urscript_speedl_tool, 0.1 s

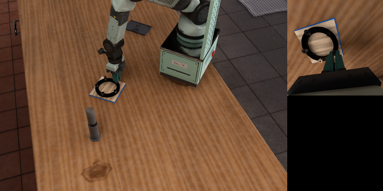R -130 1117 1100, 0 100 0, 43 0 90, 8. Camera 1928, 0 75 66, 100 0 0

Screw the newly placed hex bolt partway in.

speedl(in_tool([0.000, 0.000, 0.000, 0.00, 0.00, 0.00]), a=5)
rq_move(239)
